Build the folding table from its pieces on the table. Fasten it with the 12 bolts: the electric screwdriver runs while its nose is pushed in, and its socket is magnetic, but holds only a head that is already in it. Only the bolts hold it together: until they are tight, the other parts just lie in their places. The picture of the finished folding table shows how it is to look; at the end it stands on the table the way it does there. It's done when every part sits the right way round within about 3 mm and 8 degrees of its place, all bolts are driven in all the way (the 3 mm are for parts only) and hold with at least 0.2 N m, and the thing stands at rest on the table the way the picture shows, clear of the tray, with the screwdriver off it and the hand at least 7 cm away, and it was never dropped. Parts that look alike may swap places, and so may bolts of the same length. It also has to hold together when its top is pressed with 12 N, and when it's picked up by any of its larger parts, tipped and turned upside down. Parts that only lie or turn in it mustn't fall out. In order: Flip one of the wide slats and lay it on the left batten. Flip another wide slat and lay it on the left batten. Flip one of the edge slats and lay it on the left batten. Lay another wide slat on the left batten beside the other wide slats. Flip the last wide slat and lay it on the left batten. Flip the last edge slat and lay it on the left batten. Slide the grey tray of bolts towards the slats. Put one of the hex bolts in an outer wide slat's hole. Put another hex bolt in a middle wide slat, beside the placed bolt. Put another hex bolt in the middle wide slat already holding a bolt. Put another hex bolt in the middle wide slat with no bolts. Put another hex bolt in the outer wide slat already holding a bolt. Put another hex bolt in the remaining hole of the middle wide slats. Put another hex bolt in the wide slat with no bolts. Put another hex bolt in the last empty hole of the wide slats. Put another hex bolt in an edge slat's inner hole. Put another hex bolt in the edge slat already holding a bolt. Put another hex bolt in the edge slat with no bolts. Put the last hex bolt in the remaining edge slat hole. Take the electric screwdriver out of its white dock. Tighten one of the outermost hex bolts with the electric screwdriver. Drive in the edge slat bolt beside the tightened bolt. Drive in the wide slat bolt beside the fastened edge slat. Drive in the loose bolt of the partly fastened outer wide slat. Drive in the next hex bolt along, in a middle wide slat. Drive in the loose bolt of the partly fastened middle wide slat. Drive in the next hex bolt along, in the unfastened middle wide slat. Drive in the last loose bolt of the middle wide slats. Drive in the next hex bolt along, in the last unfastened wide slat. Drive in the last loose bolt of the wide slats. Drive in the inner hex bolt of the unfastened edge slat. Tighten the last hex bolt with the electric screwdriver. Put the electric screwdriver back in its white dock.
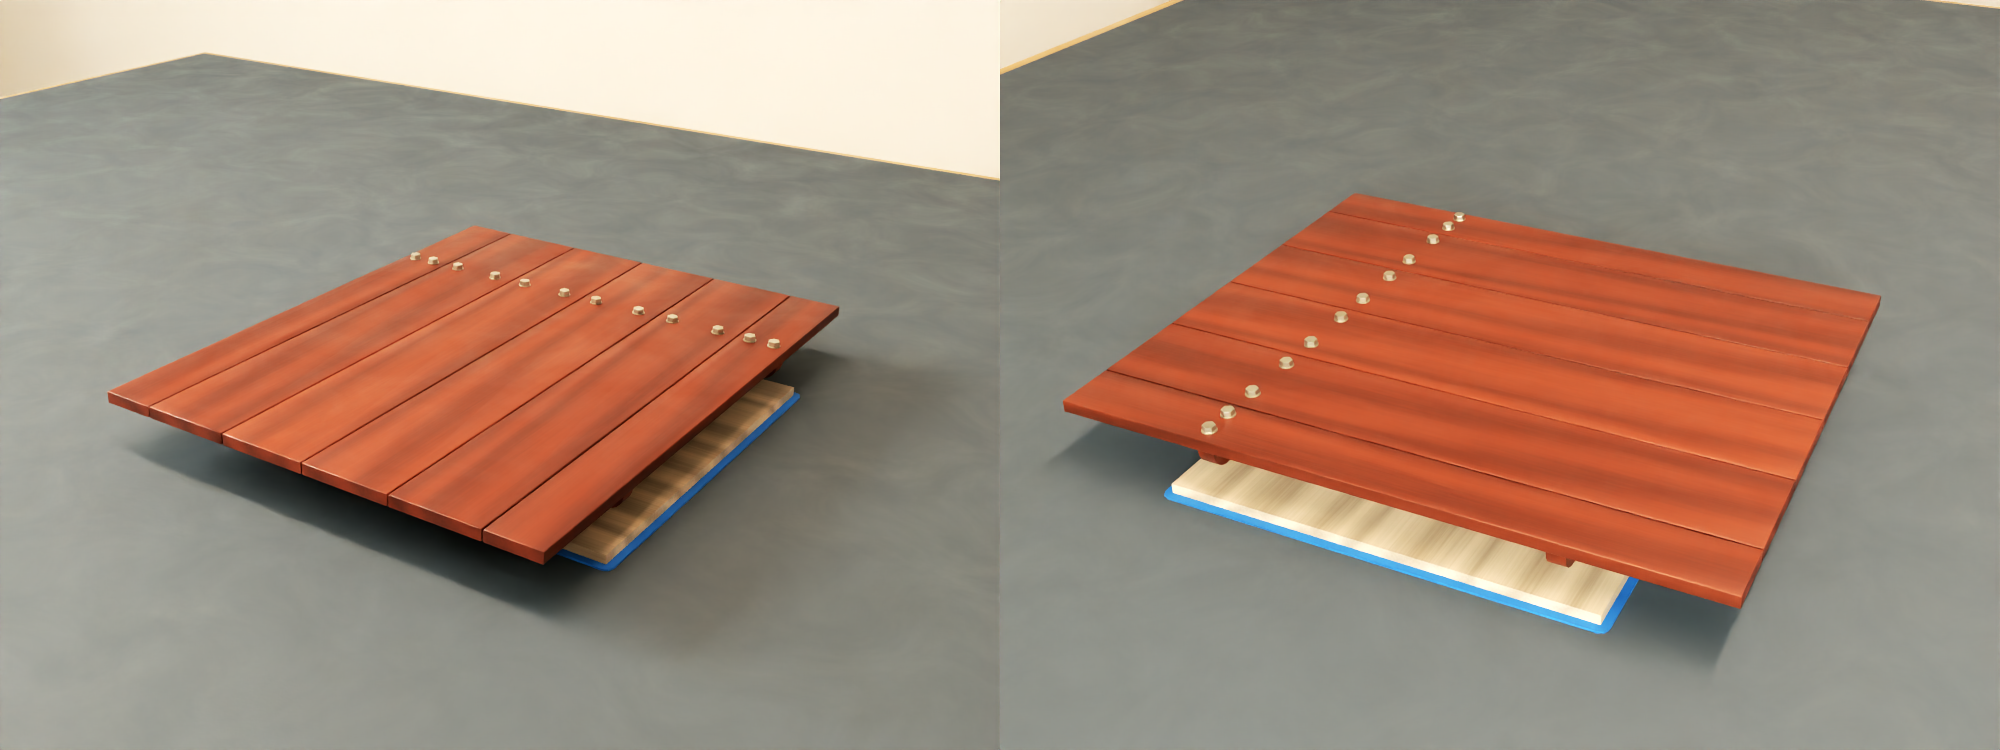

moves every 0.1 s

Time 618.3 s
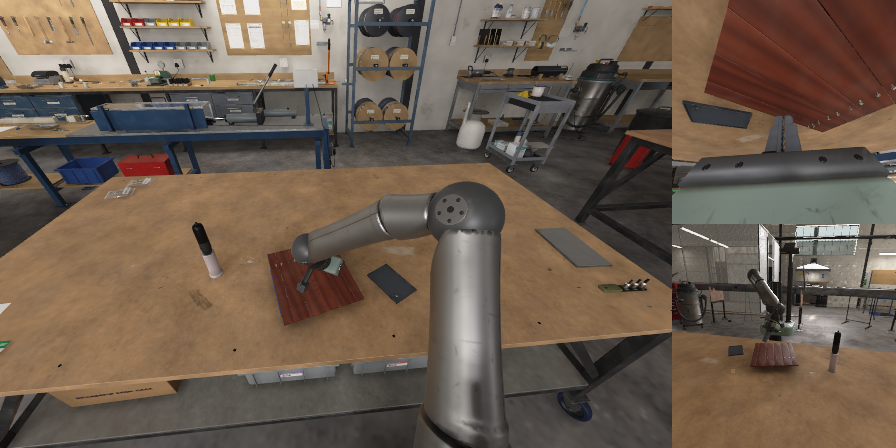C536 R498650390523584549412497547002e546552326

R546501486486499507500
R546499487486499507500e544496480
R547500488485499507500
R547501488485499507500
R546501488486499507500e543510485
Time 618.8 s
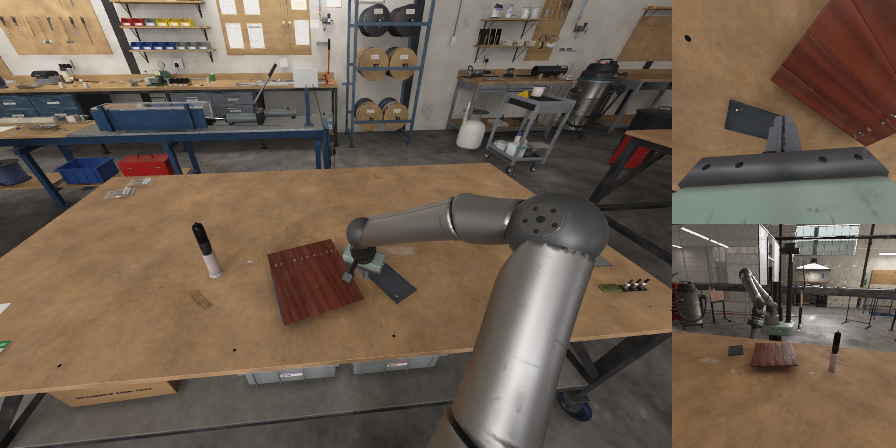C536 R524649383511596525411498546002e570550315

R546501487486499506500
R544507487486499506500
R539515488487500506500
R532525490490500505500e528524501
R521531493493499503500
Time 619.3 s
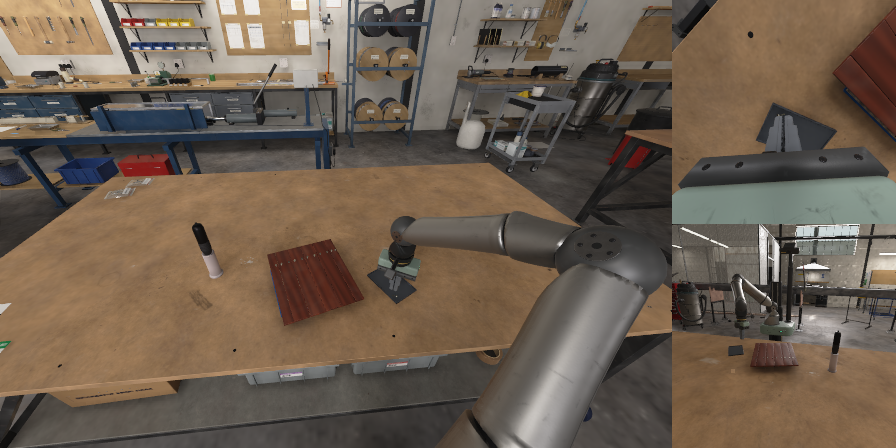C536 R546656378500600503411498545002e589560310

R511532496
R504527498499500500500
R501519498
R500511499
R500505500
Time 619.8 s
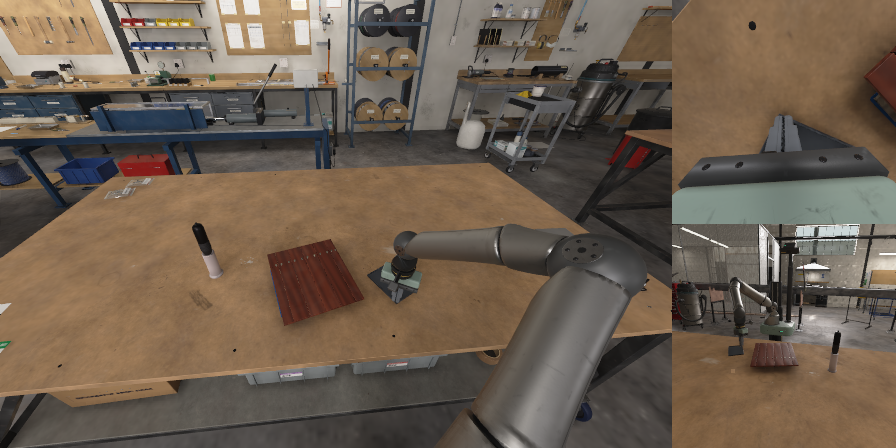C536 R548667377499600501411499545002e592566314

R500502501
R500501501
hold
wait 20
R501500503
R503500508
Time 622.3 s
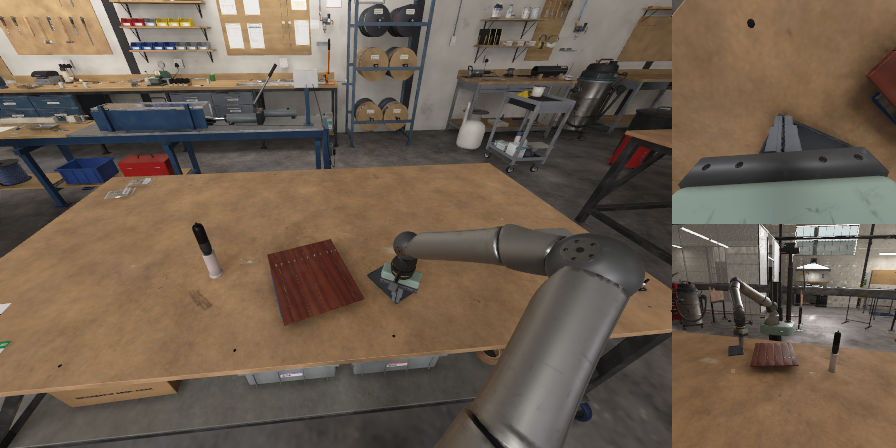C536 R548668378499600501411499545002e592567315

R504500510
R504500510
R503494507e502504501
R501483503499502500500
R500476501498511501511
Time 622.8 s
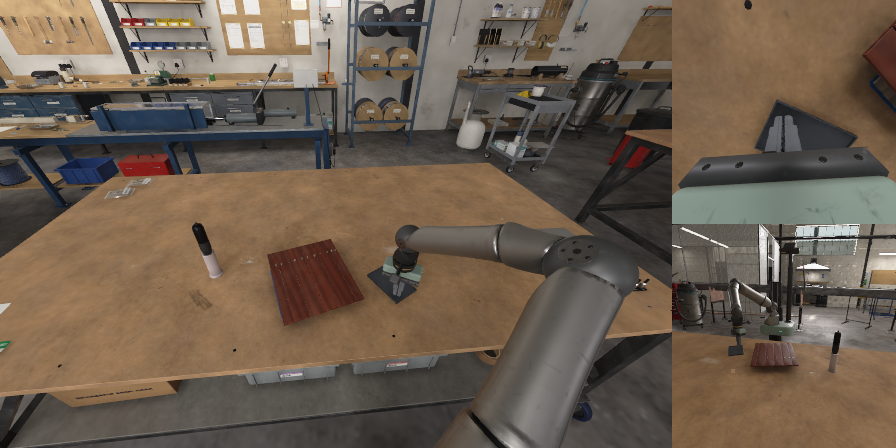C536 R549666382499600500411499545002e592568315

R499476502496526503500
R499482503495537504500
R498491503494542506500
R497498503495542507500e501499498
R498503503496541507500
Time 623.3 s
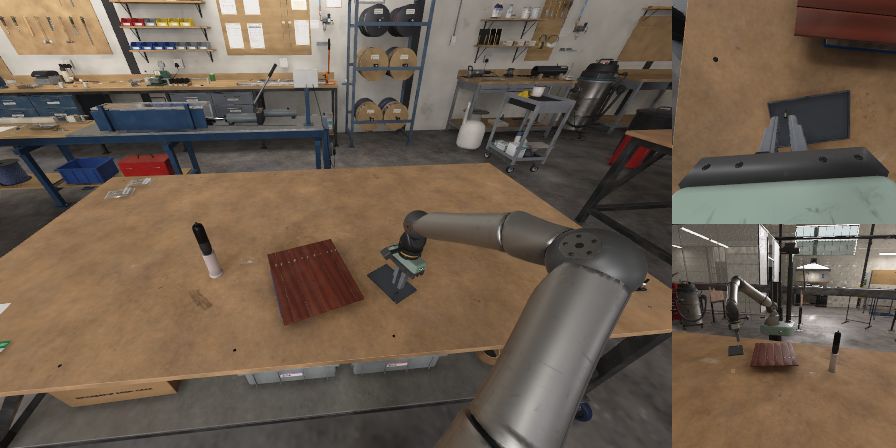C536 R548656385488599495459499591013e590564314

R498507502498536506500
R499511502499525504500
R499511501499513503500
R499507501500505502500
R500503500
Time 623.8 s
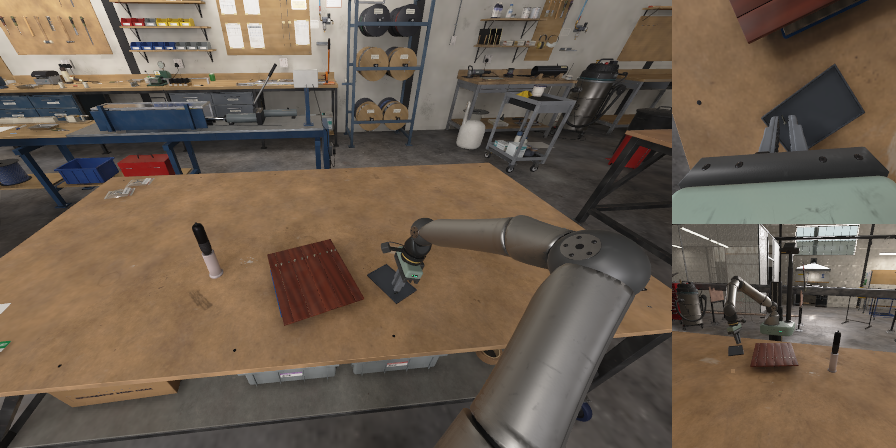C536 R548661386479598500498500600013e591564313

hold
hold
hold
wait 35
R500500500500499500500
R502499501500494500500
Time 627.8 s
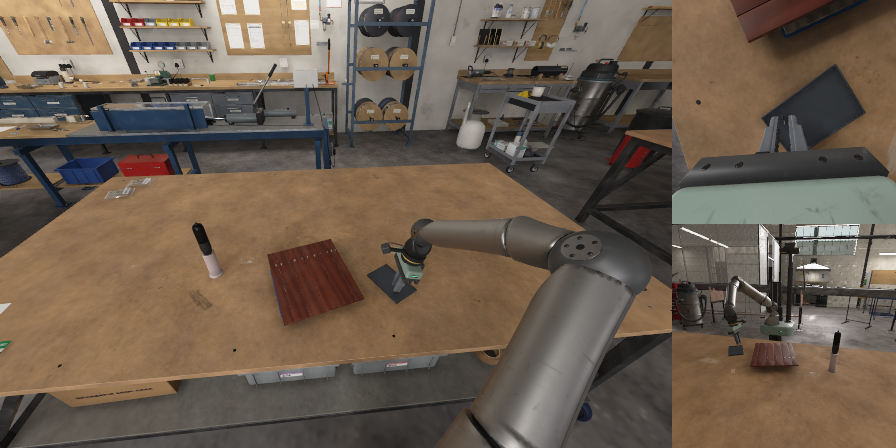C536 R548661386479598500496500600013e591564313

R503498501500487500500
R504499501500480500500
R505502501500476500500
R505508500500481500500
R502513499500490500500e505513506
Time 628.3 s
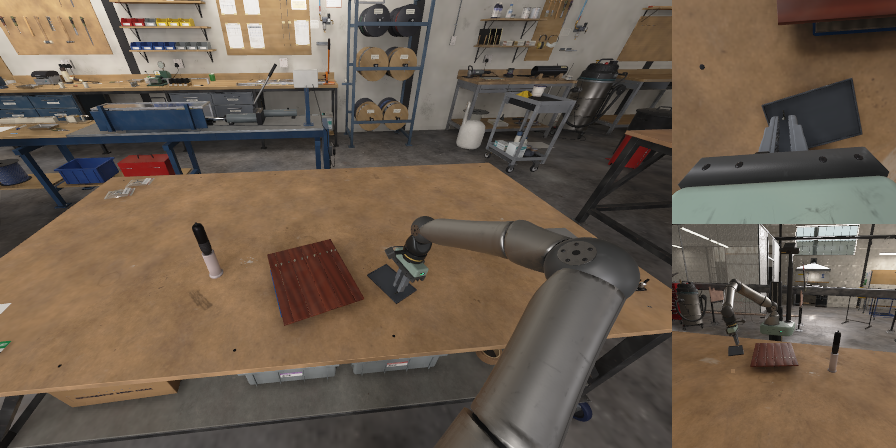C536 R550663386480598493463500593013e594570316

R501511500500496500500
R501507500
R500504500
R500504500
R500503500
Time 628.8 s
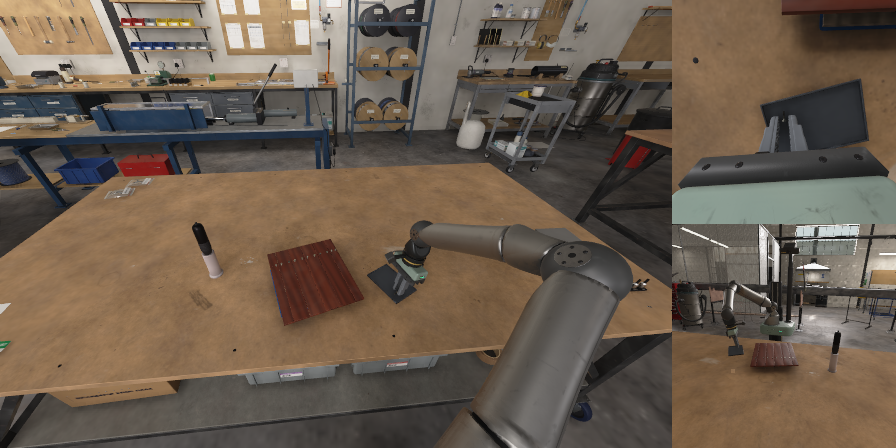C536 R551666386480598492461500592013e595573317

R500502500
R499503500
R500503500
R500503500
R500503500
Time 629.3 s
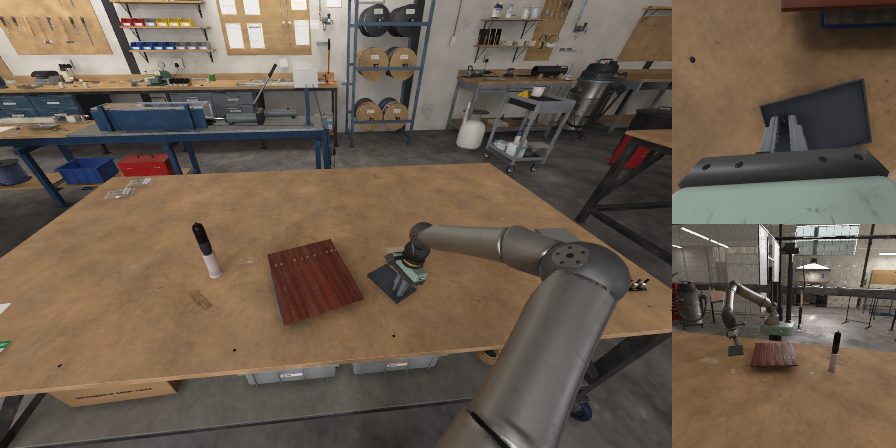C536 R550668386480598492462500592013e595573318

hold
R500501500
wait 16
R500501500500500500487
hold
hold
hold
hold
hold
hold
hold
hold
hold
hold
hold
hold
hold
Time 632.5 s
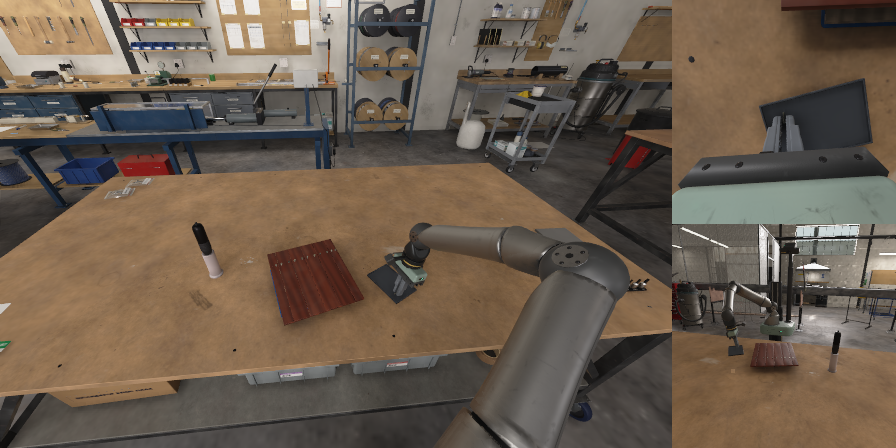C536 R551668386480598492462500592006e595573318

R500497500
R499486500
R497472501501499499500
R492461503501498497500
R484459505502497494500e482476496
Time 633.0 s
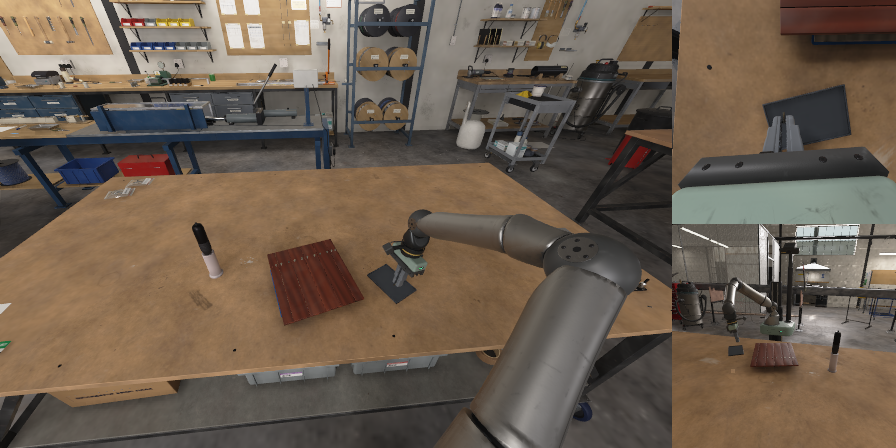C536 R548655387484598493460500592006e592567315

R474467506504496491500
R466478506506494488500
R461488508507493487500
R458495509508493486500
R456498510509493486500
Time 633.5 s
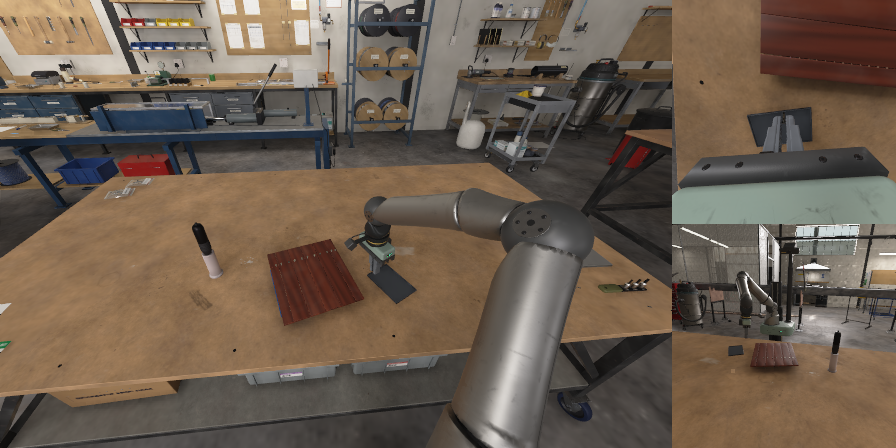C536 R527646390507600505449499586006e573556319

R456498510510493486500e458493515
R458497511510493487500
R457497511510492487500
R456497510511492487500
R456498510511493487500
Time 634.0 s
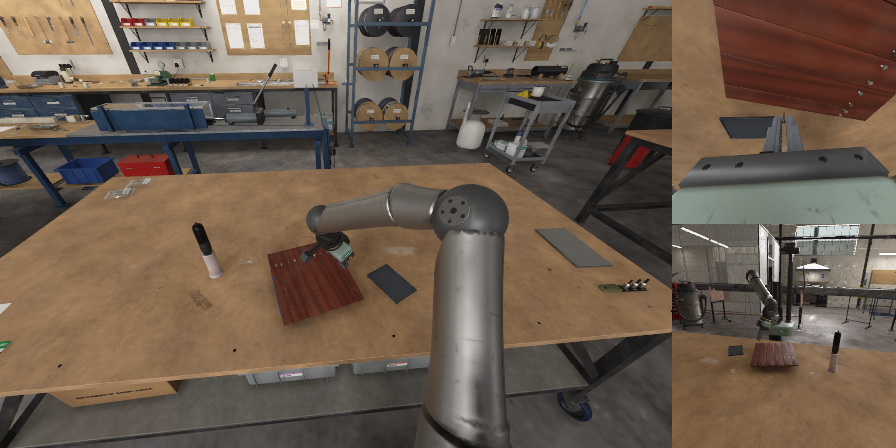C536 R502646395529592527437498578006e549553327

R457498509511493488500e458507511
R457498508512492488500
R457498508512492488500
R455499508512492489500
R454500509513492489500e456517507
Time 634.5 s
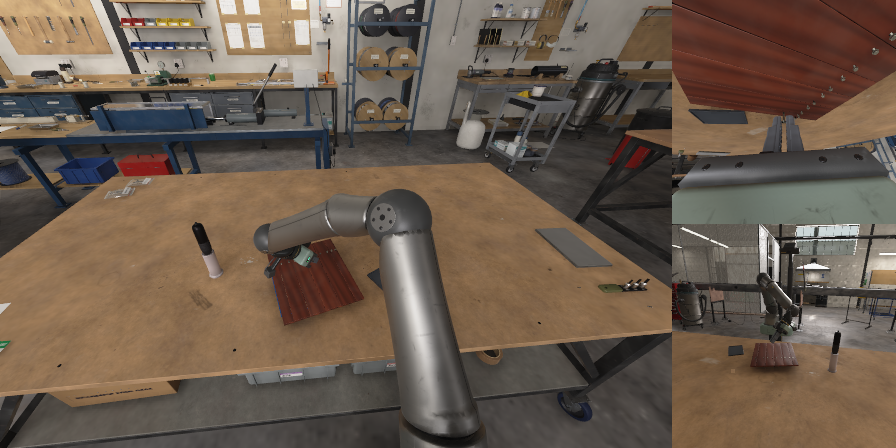C536 R477646398542575551426497567006e525558332

R453500509514492489500
R454500509514493489500
R454500508514492490500
R454502508514492491500e458524500
R457506507514492491500
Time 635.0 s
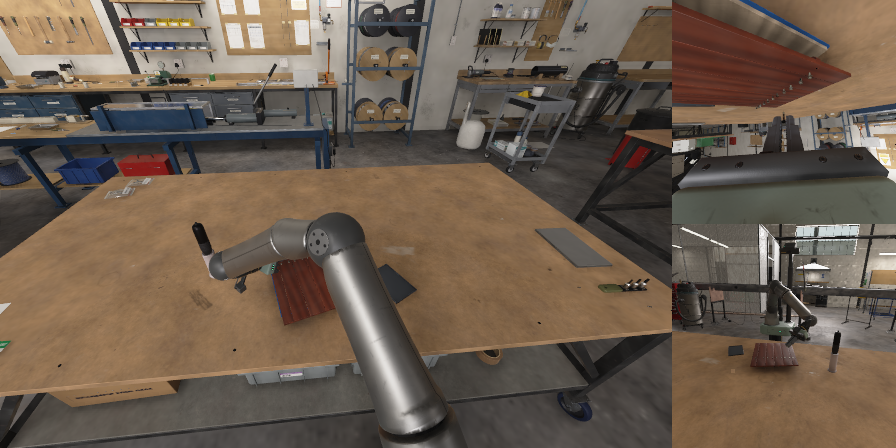C536 R452648402546550573417496555006e500570333

R463513507513493492500
R471519506510495494500
R484523504506497497500
R494521501e493518504
R499513500
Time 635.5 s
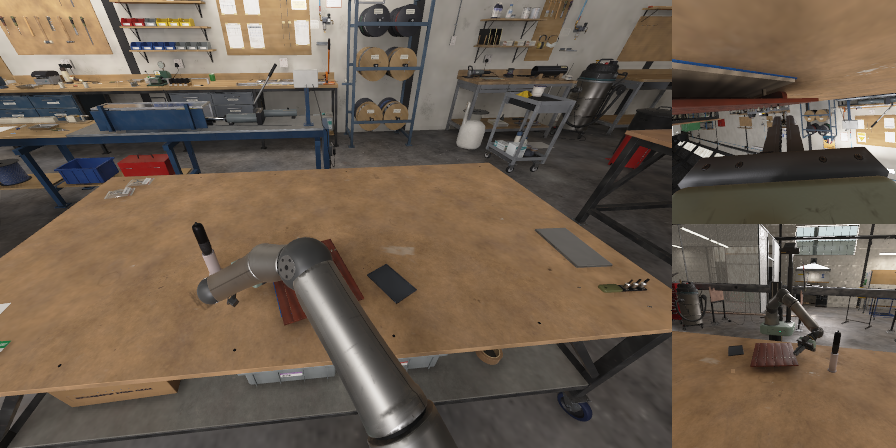C536 R442659404544537582413496549006e486584333

R499507500
R499504500
R500503500
R500501500
R500501500
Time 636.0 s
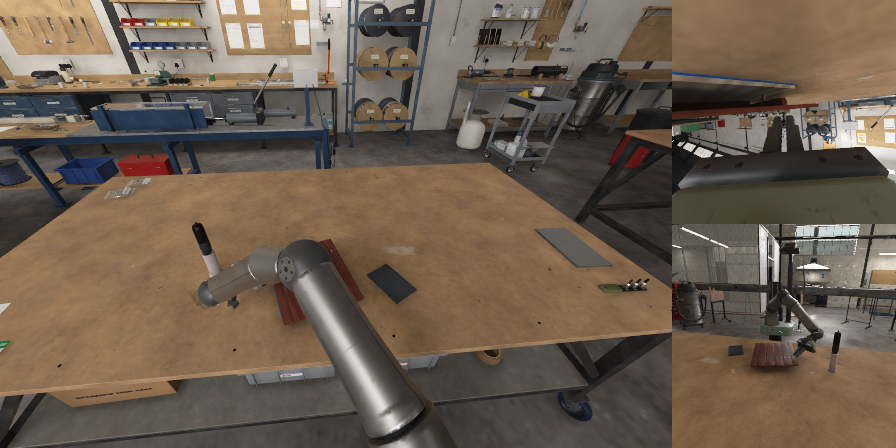C536 R441660404544537582413496549006e486586334

R500502500
R500503500
R499503501
R499502501
R500501500
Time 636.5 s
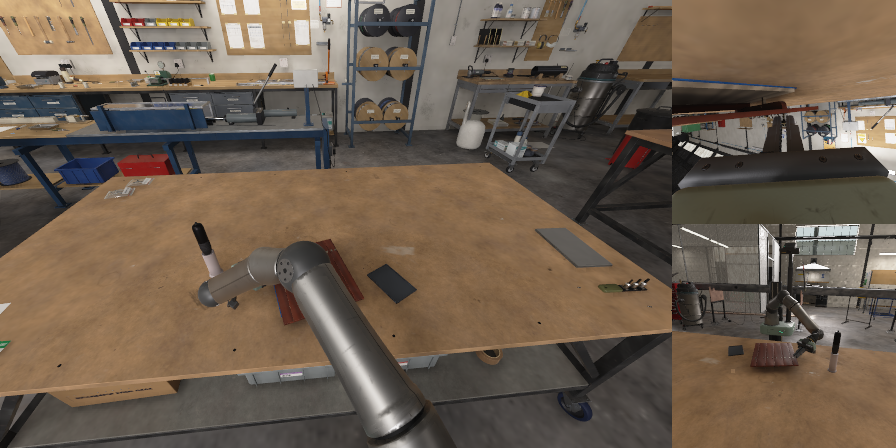C536 R441661404544537582413496549006e485587334

R500501500
hold
hold
hold
hold
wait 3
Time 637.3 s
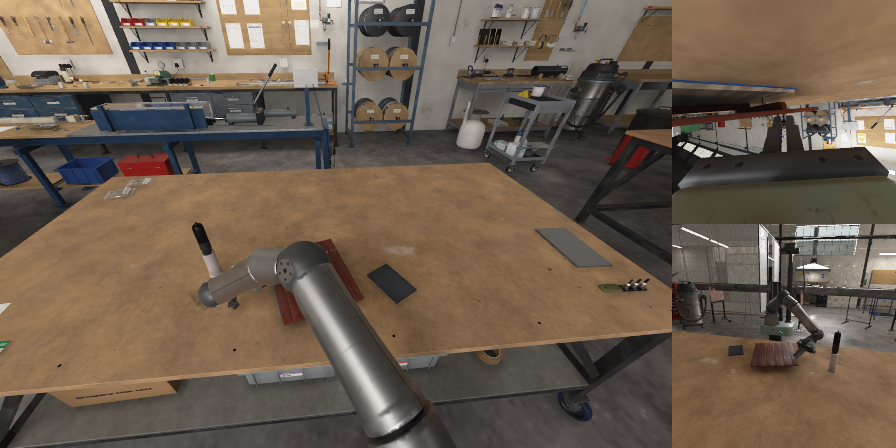C536 R441662404544537582413496549006e485587334

hold
hold
hold
hold
hold
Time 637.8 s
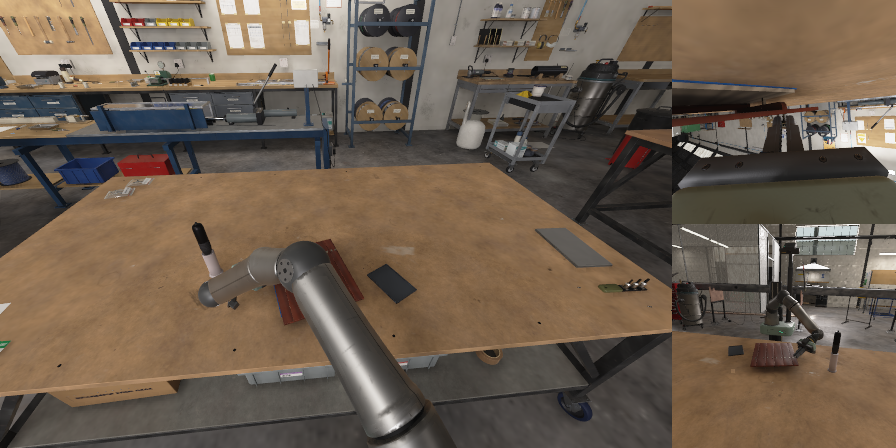C536 R441662404544537582413496549006e485587334

hold
R500500500500500500515
R500500500500500500507
hold
hold
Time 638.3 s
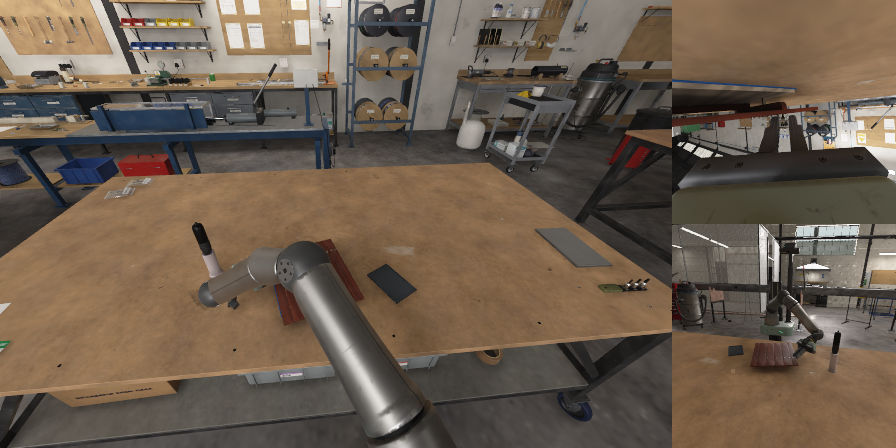C536 R441662404544537582413496549013e485587334

hold
hold
hold
hold
hold
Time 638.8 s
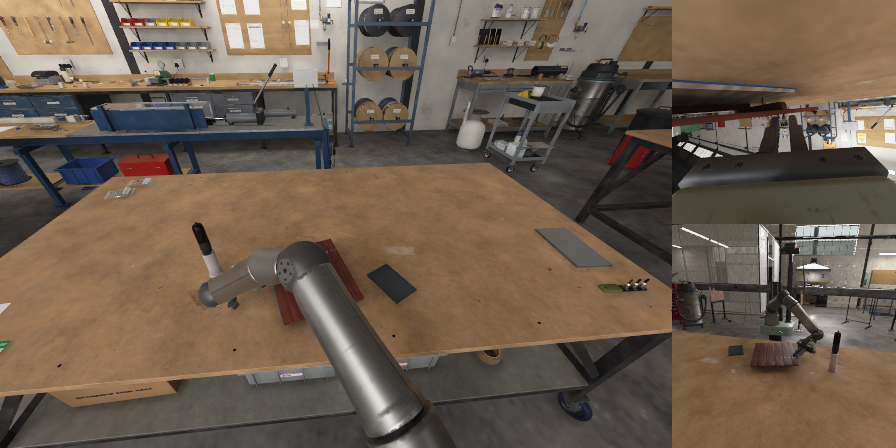C536 R441662404544537582413496549013e485587334

hold
hold
hold
hold
hold
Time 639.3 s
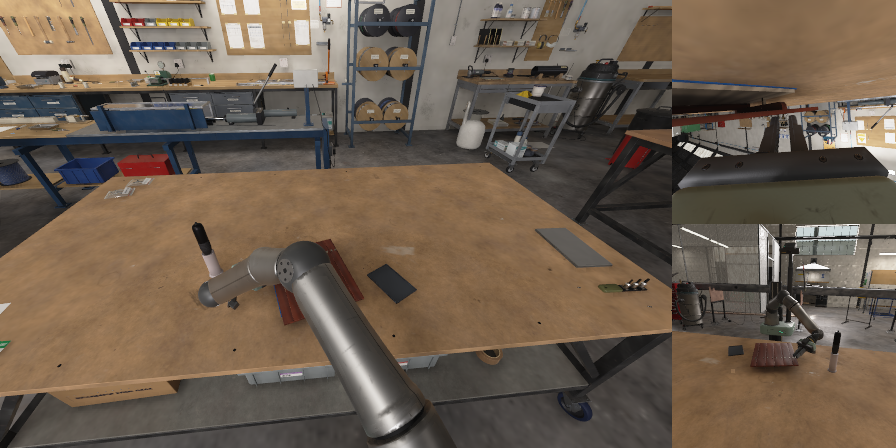C536 R441662404544537582413496549013e485587334

hold
hold
hold
hold
hold
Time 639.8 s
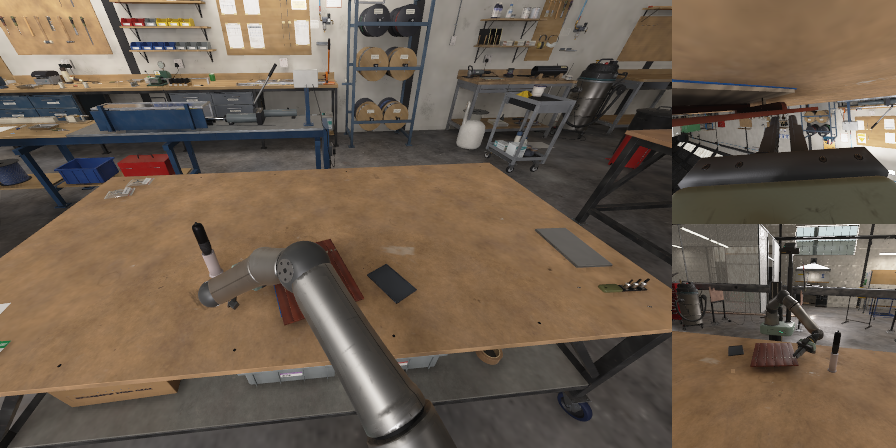C536 R441662404544537582413496549013e485587334

hold
hold
hold
hold
hold
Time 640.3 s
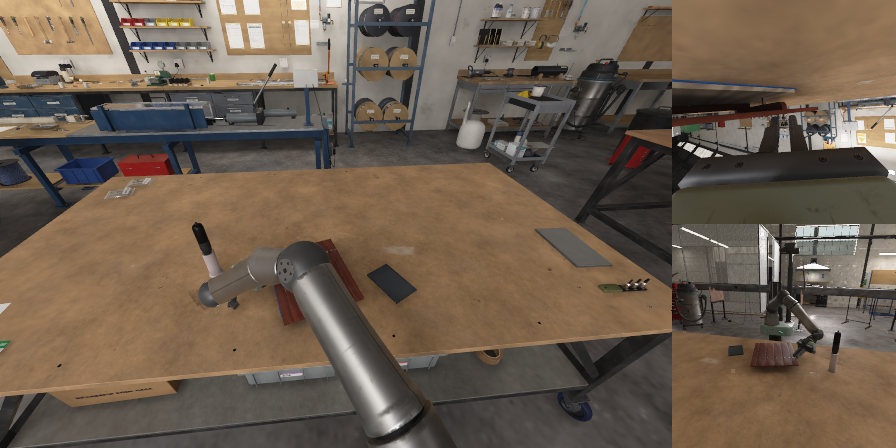C536 R441662404544537582413496549013e485587334

hold
hold
hold
hold
hold
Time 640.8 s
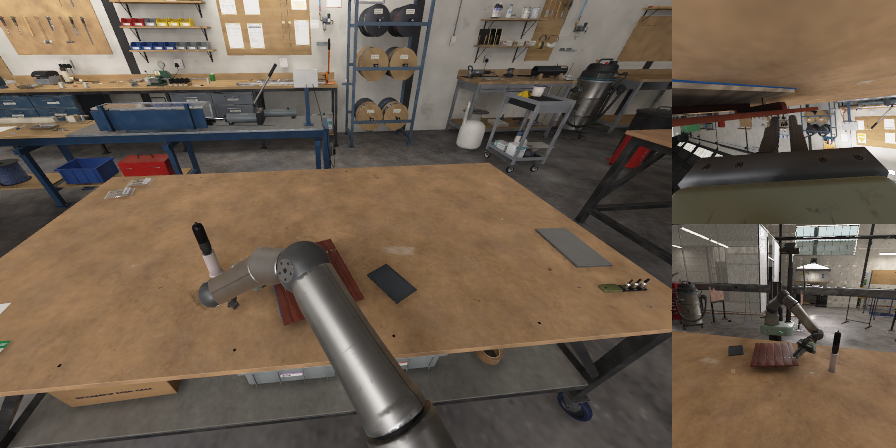C536 R441662404544537582413496549013e485587334

hold
hold
hold
hold
hold
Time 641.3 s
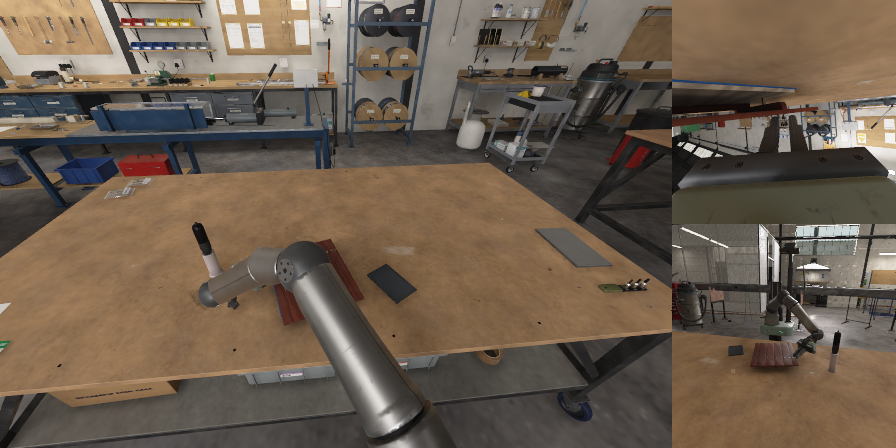C536 R441662404544537582413496549013e485587334

hold
hold
hold
hold
hold
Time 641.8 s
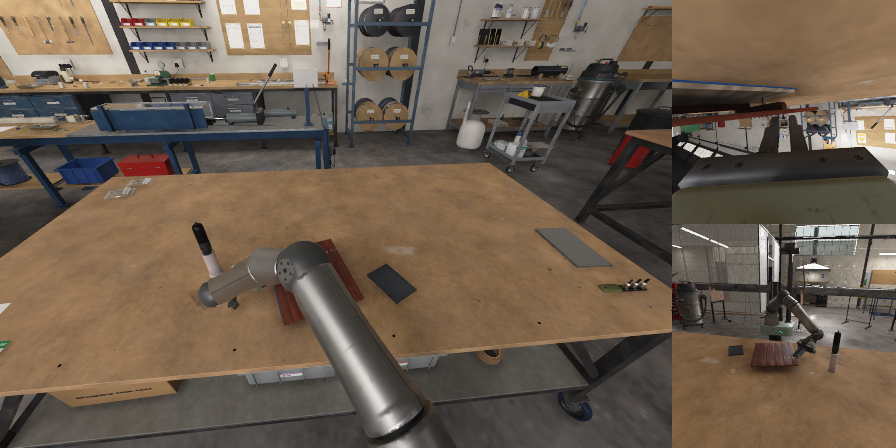C536 R441662404544537582413496549013e485587334

hold
hold
hold
hold
hold
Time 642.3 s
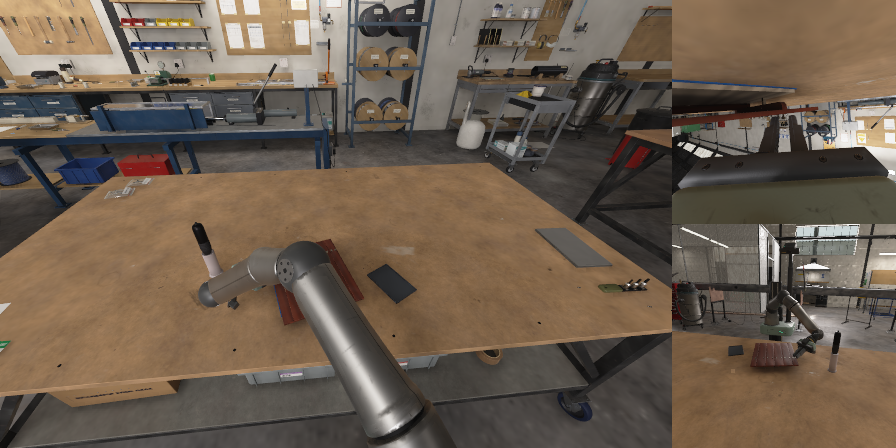C536 R441662404544537582413496549013e485587334

hold
hold
hold
hold
hold
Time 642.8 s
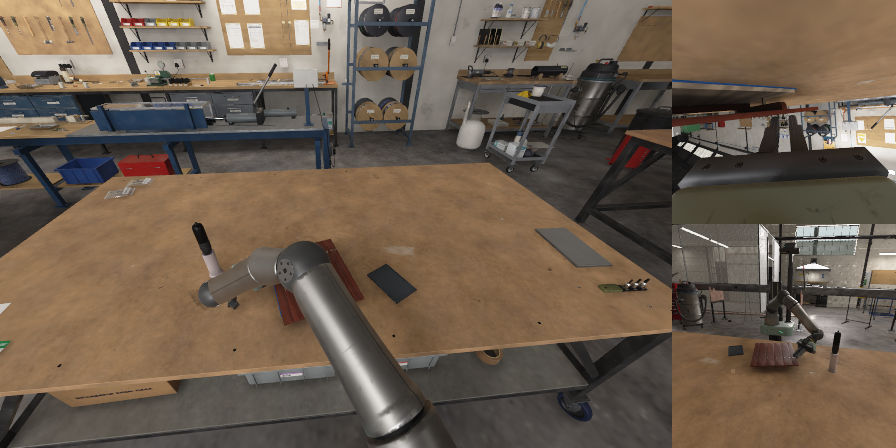C536 R441662404544537582413496549013e485587334

hold
hold
hold
hold
hold
